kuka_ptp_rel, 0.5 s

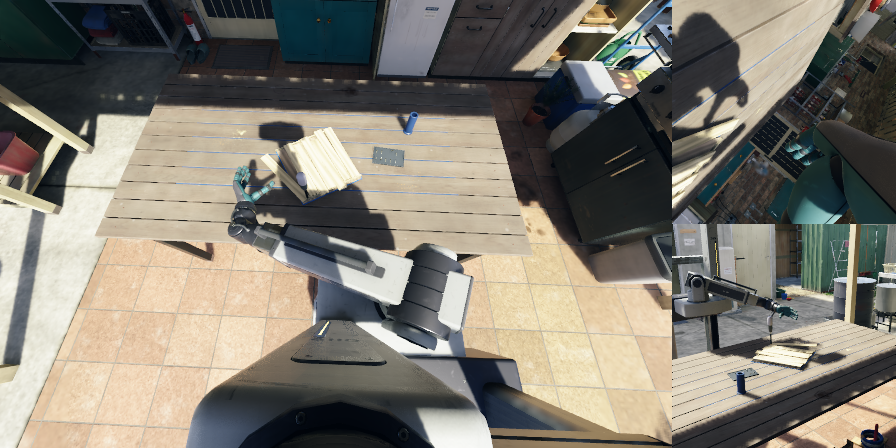R joints -69 69 56 -91 -58 17, 455 472 176, 88 -47 -13, 45 88 -13, 93, tips 15 -10 122, 21 104 119, 4 105 123, -13 105 120, -29 102 98. Torso joints 690. Base. Camera 11 178 883, 36 1 -93, 3 -100 0

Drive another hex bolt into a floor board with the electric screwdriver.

PTP_REL {A1 -0.06, A2 -0.03, A3 2.3, A4 0.05, A5 -0.06, A6 -0.11}
SET_base({forward -44.9, left -106.0, turn_left -0.12})
